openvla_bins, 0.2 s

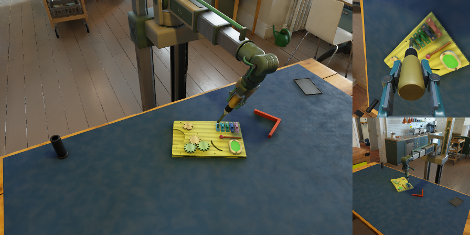R 237 -63 1080, -26 51 82, 67 70 -22, 34. Base. Camera 872, 0 -74 -67

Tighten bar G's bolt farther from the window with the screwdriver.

121 113 129 110 140 115 65 128 128 128
